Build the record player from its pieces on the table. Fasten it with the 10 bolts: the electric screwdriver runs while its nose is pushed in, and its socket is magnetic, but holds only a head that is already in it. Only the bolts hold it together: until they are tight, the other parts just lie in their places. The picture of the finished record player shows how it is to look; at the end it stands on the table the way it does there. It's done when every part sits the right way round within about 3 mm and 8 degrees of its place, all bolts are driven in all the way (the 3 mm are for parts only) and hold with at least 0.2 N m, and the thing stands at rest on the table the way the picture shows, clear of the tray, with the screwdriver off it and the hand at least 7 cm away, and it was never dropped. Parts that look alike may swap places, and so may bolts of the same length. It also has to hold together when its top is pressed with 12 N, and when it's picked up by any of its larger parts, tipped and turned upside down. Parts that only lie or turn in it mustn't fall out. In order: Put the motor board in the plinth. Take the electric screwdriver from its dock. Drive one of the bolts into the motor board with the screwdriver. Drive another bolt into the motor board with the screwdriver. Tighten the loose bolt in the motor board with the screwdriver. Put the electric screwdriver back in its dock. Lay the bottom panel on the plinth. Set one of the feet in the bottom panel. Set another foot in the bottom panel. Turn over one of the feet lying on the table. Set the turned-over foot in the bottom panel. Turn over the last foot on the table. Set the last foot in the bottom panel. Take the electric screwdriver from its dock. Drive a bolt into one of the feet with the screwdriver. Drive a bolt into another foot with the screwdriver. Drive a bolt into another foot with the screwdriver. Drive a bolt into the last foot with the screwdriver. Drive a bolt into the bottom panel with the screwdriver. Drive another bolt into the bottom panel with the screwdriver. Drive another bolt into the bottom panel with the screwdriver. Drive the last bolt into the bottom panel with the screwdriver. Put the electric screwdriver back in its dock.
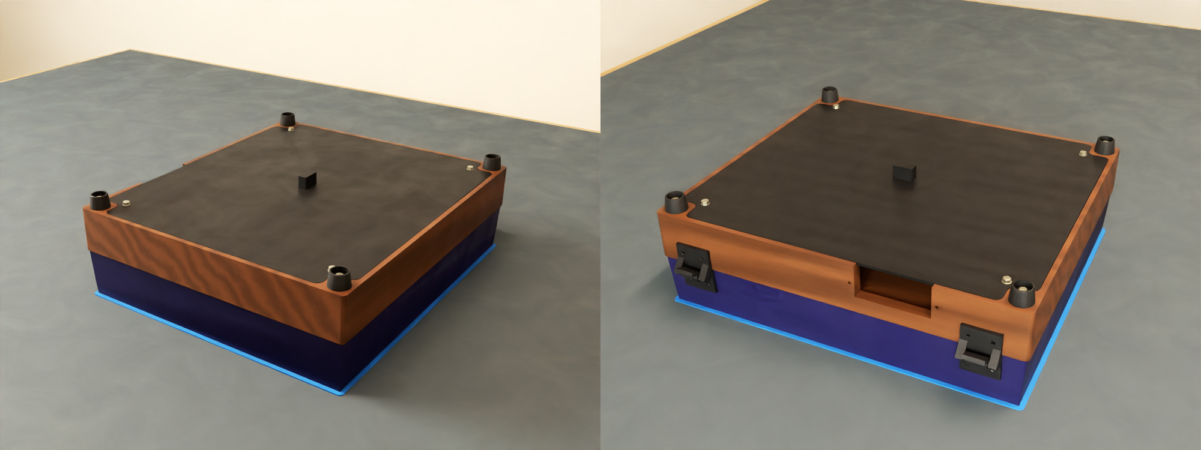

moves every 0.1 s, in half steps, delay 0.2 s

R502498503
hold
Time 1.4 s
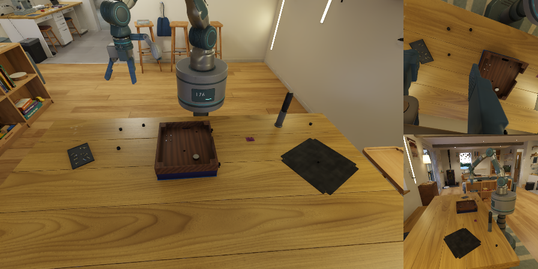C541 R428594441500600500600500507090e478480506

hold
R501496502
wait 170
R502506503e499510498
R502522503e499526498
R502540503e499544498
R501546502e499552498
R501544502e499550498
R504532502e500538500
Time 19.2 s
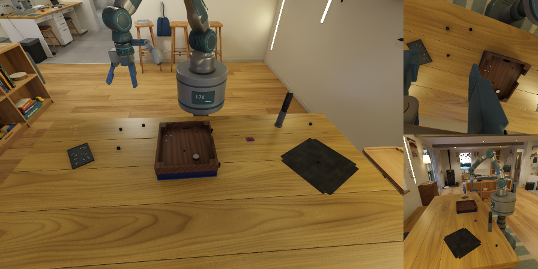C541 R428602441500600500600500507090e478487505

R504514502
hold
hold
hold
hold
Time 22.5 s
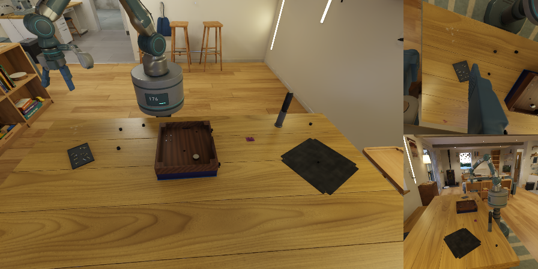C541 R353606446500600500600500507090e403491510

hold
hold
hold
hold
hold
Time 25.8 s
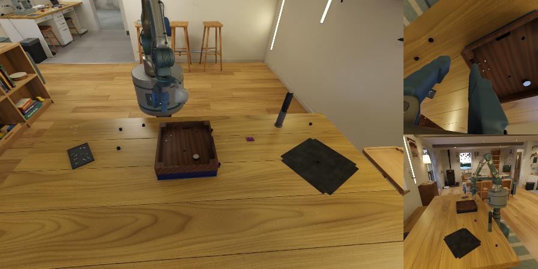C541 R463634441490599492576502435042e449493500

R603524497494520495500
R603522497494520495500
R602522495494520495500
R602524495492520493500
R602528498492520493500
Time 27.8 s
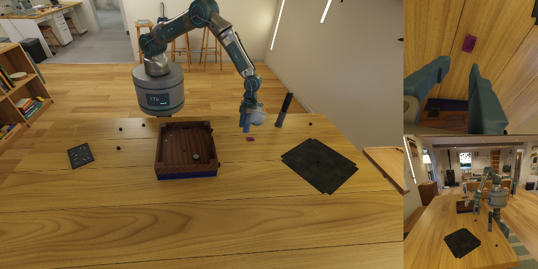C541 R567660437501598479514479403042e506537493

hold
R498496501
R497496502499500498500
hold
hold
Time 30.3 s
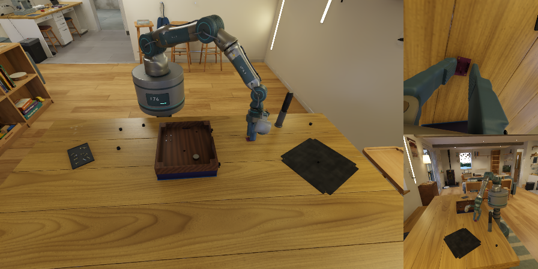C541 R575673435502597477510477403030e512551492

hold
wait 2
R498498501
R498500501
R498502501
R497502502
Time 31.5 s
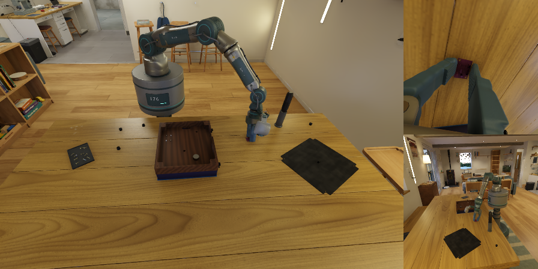C541 R575675435502597477510477403030e512552492

hold
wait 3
R497498502500500500490
hold
hold
hold
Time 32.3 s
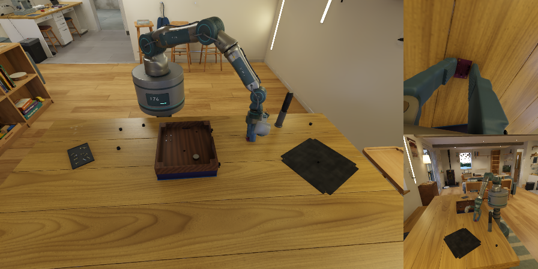C541 R575675435502597477510477403023e512552492

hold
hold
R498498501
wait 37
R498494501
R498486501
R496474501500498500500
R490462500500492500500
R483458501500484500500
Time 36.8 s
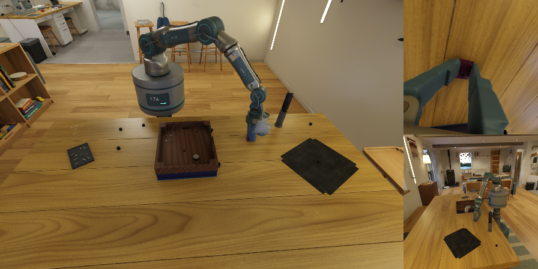C541 R575673435502597477510477403023e512550492

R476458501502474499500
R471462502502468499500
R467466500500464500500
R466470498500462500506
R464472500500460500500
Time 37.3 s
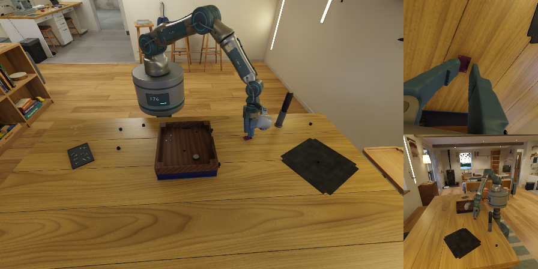C541 R569664435508597478533477408023e506538492

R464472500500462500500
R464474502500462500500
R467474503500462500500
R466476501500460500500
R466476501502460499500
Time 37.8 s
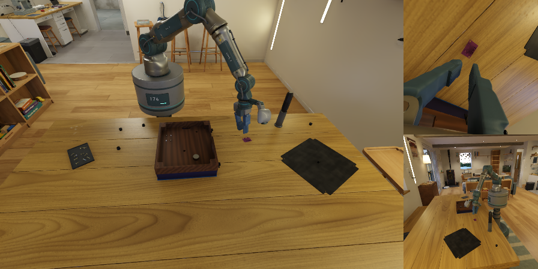C541 R561658435515597482562477425019e498529491

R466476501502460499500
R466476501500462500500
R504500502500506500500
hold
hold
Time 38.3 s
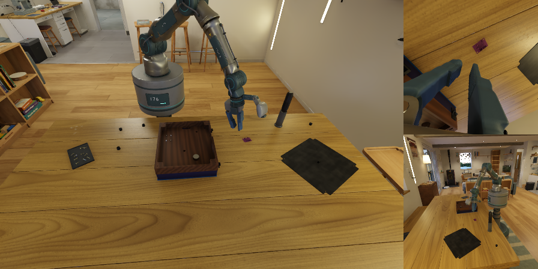C541 R554653435520597487581476446019e492523490

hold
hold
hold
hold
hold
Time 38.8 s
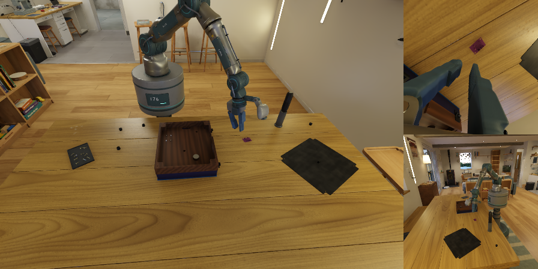C541 R557655435518597486575477438019e494525490

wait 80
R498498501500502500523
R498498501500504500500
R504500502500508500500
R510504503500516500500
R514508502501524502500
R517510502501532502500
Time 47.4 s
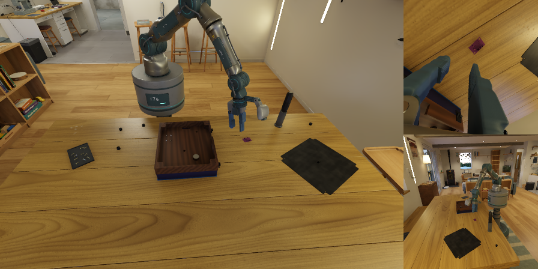C541 R558656435517597485571477433042e495526490

R520510503501536502500
R521510501500536500500
R521512501500536500500
R518512501498534501500
R517510502497532500500
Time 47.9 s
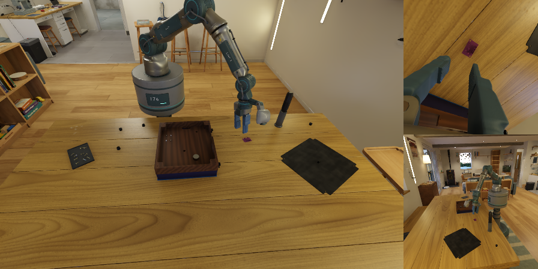C541 R563659435511598482548479415042e501532491

R512506503497524500500
R508502501497516500500
R503500500
hold
R498498501500500500500
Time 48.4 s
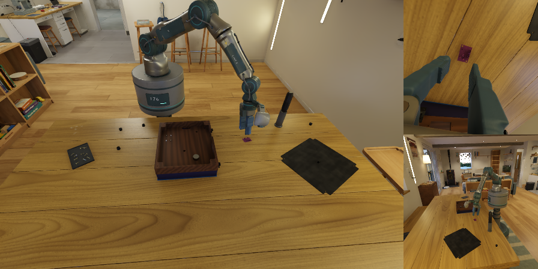C541 R567661435507597478531477408042e504536492

hold
hold
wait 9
R497496502500500500487
R502502503500502500500
R508512501
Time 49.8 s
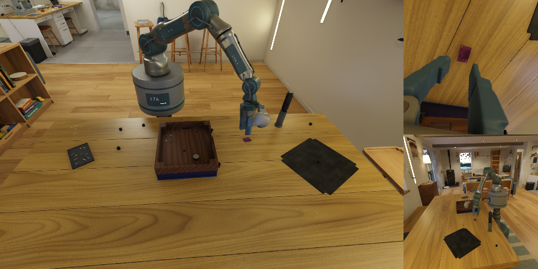C541 R567662435507597478531477408042e504536492

R516528501
R518538501500502500500
R514540505
R508534504
R501524502
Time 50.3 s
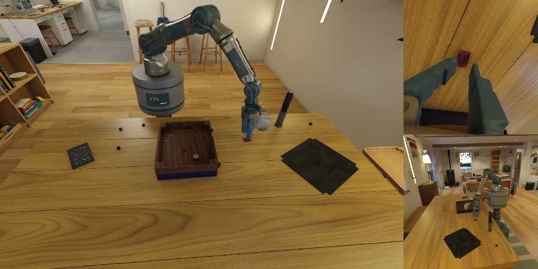C541 R570668435506598479529478407029e508544491

R498516501
R498508501
hold
hold
hold
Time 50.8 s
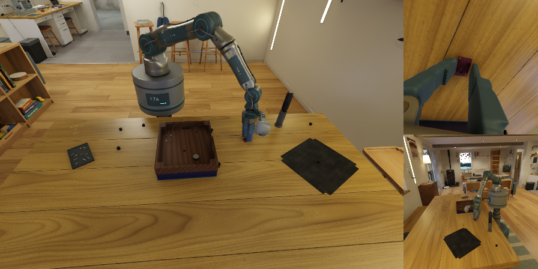C541 R571674435506598479529478407029e509547490

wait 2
R497498502
R497502502
R497504500
R497504500
R497502500
R498496501
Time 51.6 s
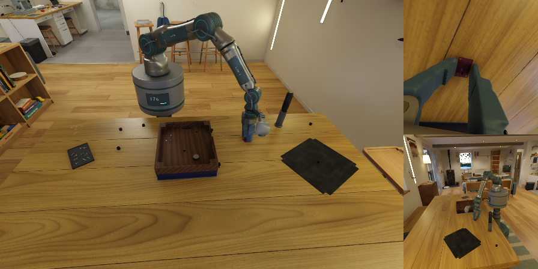C541 R571675435506597479529478407029e509548490

hold
R498496501
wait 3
R498496501500500500491
hold
R497498502499500498500
hold
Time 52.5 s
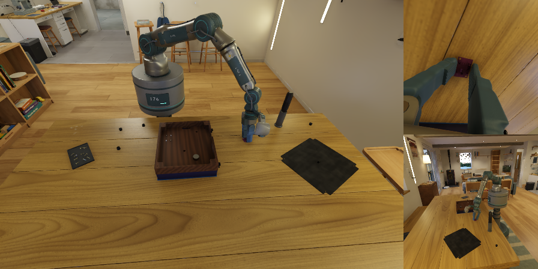C541 R571675435506598479529478407029e509548490

hold
R498498501500500500497
R498500501
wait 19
R498500501
hold
hold
hold
hold
hold
hold
hold
hold
hold
hold
hold
hold
hold
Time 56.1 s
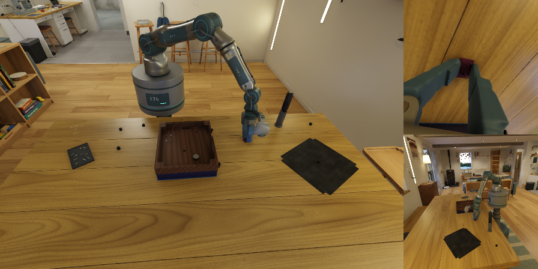C541 R571675435507597478529477407023e509547490

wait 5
R498496501
R498486501
R496474501500496500500
R488460501500490500500
R481456502500482500500
R474454502500474500500
R468460502500466500500
R466464501500462500500
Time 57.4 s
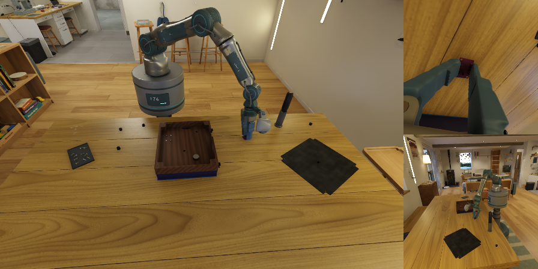C541 R568668435509597479537477410023e505539491

R466470501500460500500
R466472501500460500500
R466474501502460499500
R466474501502462499500
R466474501500462500500
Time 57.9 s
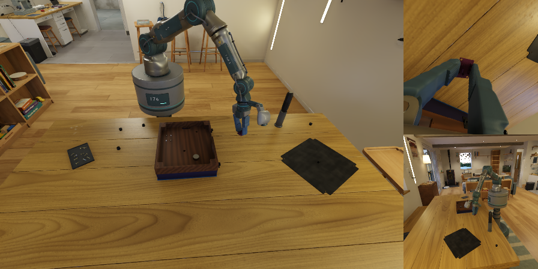C541 R561661435515597482563477426023e499531490

R467474503500460500500
R467476503500460500500
R467476503502460499500
R465478504503460500500
R464478502500460500500
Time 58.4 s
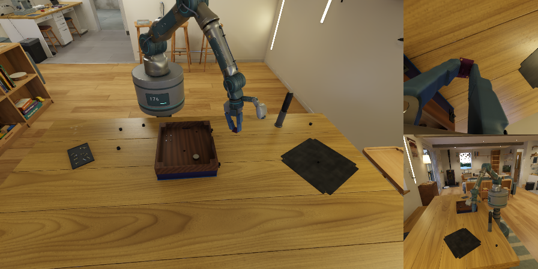C541 R552654435521597489586477455023e490522488

R462480504500460500500
R462480504500460500500
R464480502500460500500
R464482502500460500500
R466480501502460499500
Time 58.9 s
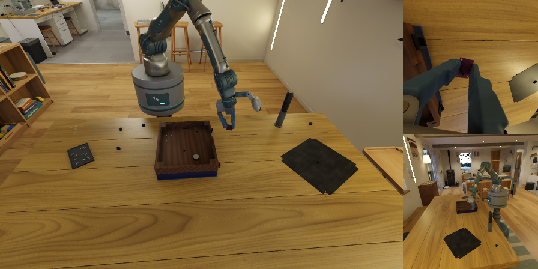C541 R543650435523597498597477488023e483518487

R466480501503460500500
R464482502501460502500
R464484502500460500500
R462486504500462500500
R461486502500462500500
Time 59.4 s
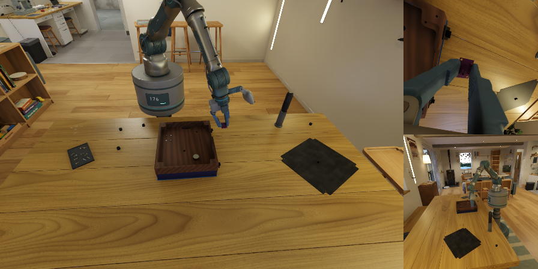C541 R534646435522597506594477523023e478515485

R461486502501460502500
R464486502501460502500
R464488502501460502500
R462488504500460500500
R461488502502462499500
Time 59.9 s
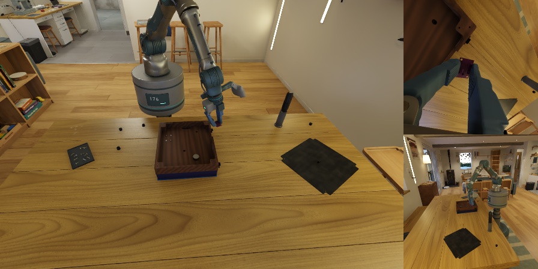C541 R525643435519597514581477554023e474514483

R463490501503462500500
R462490499501460502500
R464492502500460500500
R462490504500460500500
R461492502500462500500
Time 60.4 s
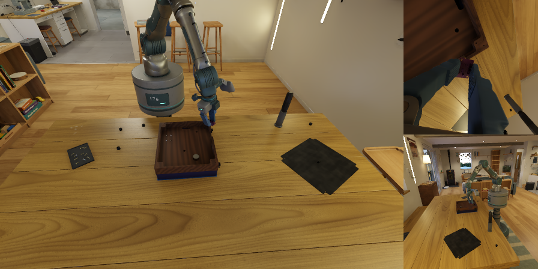C541 R516641435513597520556476579023e471513482

R461492502501462502500
R461494502501460502500
R461494502498460501500
R460496500498460501500
R460496500501462502500
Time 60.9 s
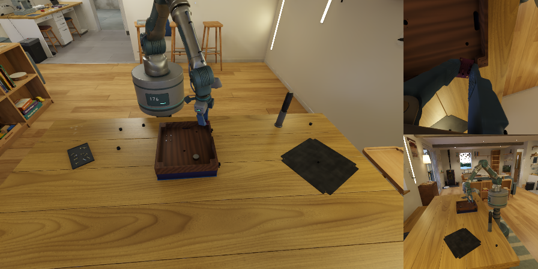C541 R507639435505597524525475594023e468513482

R463498501501462502500
R470496500500468500500
R484496502500482500500
hold
hold
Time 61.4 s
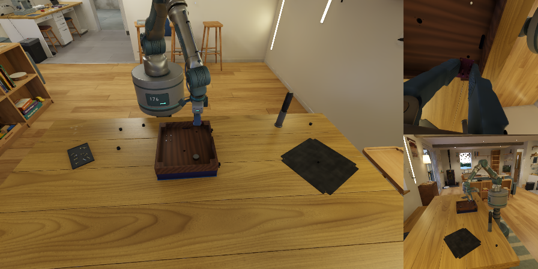C541 R498639435498597524494476597023e467512481

hold
R497498502
R491498502498494501500
R478496501498480501500
R470496500498466501500
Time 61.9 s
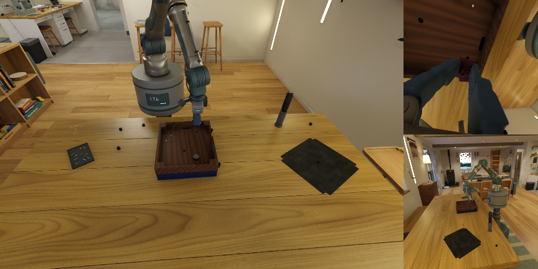C541 R498639435497597525494475597023e467512481

R464498500500460500500
R464500500500460500500
R462502499500462500500
R460502500500462500500
R460502500500460500500
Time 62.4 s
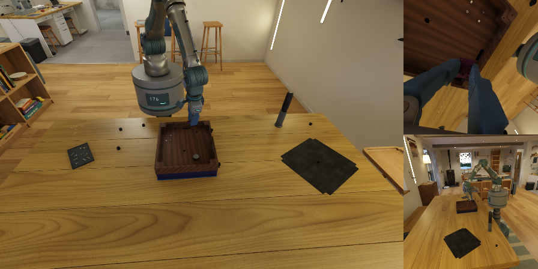C541 R491639435490597522468476592023e466511482

R460500500498460501500
R463502501498460501500
R463504501498460501500
R462506499501460502500
R462504499501462502500
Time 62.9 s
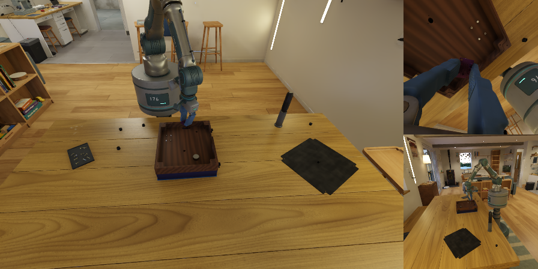C541 R481641434483597517435476572023e463509483

R463504498498462501500
R464504500498460501500
R464506502498460501500
R463508501500460500500
R462510499500460500500
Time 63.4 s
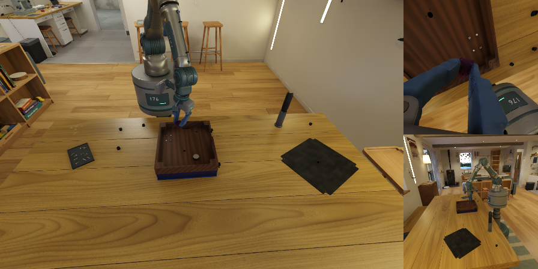C541 R473643434478597510416476548023e461508483

R463510498498462501500
R465512497498462501500
R466512498498462501500
R467512500498464501500
R473510501498470501500
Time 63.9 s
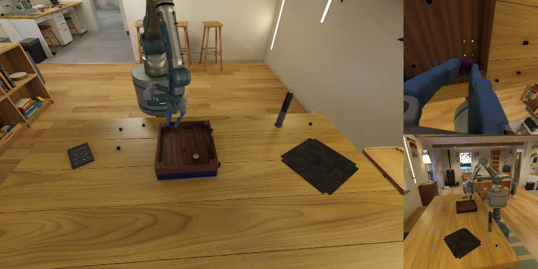C541 R464646433476597502404476516023e458506484

R480508500500478500500
R488504501500486500500
R494502502
hold
hold
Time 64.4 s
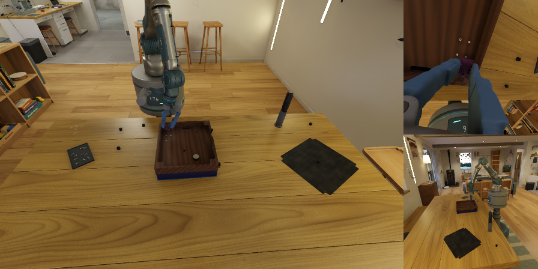C541 R458649433476597496403475493023e456506483

hold
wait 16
R501500492
R504502482
R507510470497500500500
R509516463
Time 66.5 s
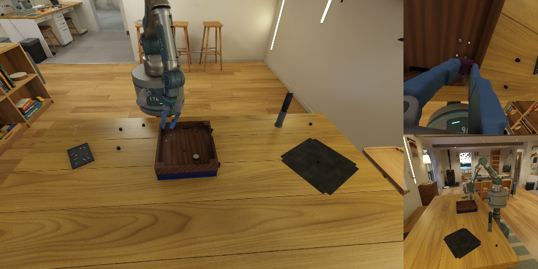C541 R458649431475597496403475492023e456507482

R507524470497500500500
R504526482
R501528494
R498528501
R498524501
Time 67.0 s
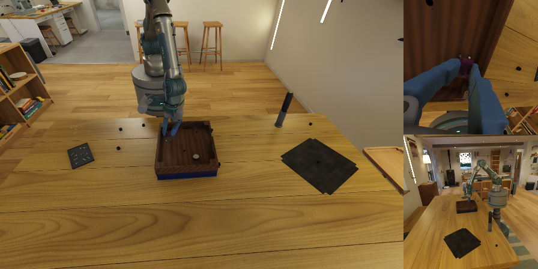C541 R460656424475597495403475493023e458513476

R498516501
R498506501
hold
hold
hold
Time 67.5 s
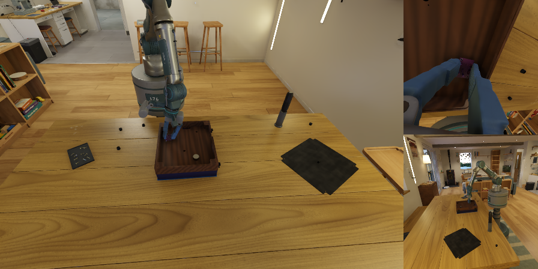C541 R460660424475597494403475493023e459516474

hold
hold
R497500502
R498502504
R498504504
R498498501
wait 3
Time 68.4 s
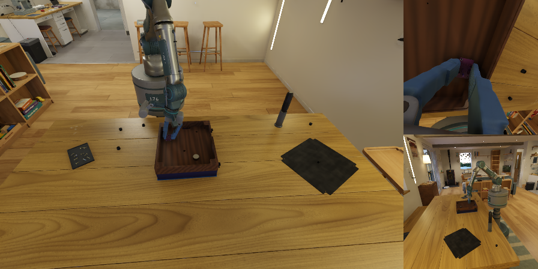C541 R460660424475597494403475493023e459516474

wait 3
R500496503500500500505
hold
hold
R498498501
hold
hold
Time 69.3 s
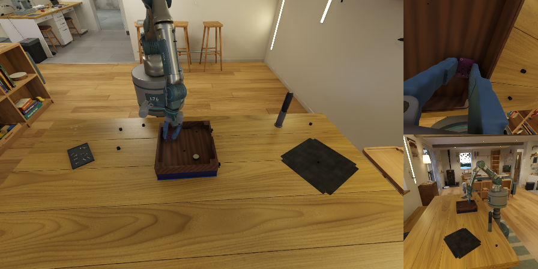C541 R460660424475597494403475493028e459516474

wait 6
R497496502
R495492504
R494484505
R494476509
R493464520
R492456536502500499500
R493458540503500500500
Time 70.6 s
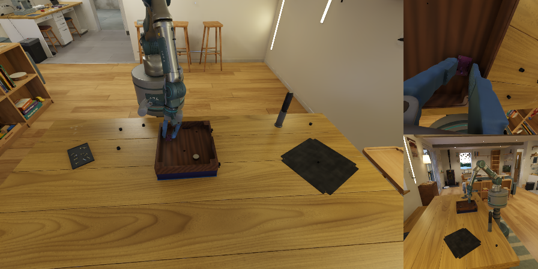C541 R459658425476597494403475493028e458514476

R493468533503500500500
R496482518
R497492510
hold
hold
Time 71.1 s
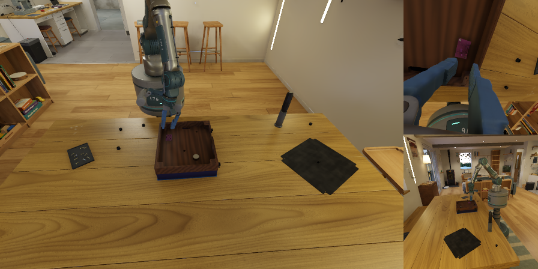C541 R458649433476597495403475492028e456506483

R498496501
hold
hold
R498498501
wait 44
R500496503500500500530
R504492515
R511486527498498501500
R522478546496496505500
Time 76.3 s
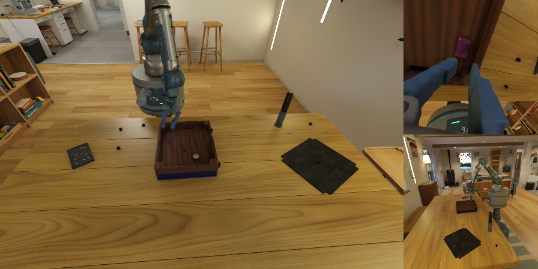C541 R458649433476597496403475492028e456506483

R536472560495496506500
R552470568492494509500
R565472569490492510500
R579476560487492513500
R589476550484492512500
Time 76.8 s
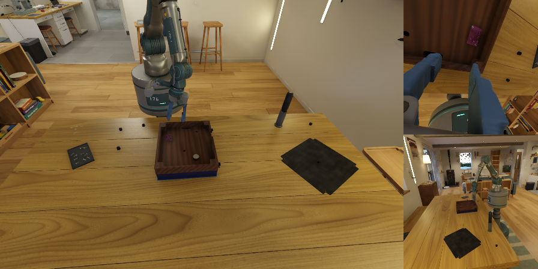C541 R467643446470595490405469490058e463499496

R592480545483490511500
R594482541480490507500
R595486535479490506500
R597488531478490504500
R600490529477490503500
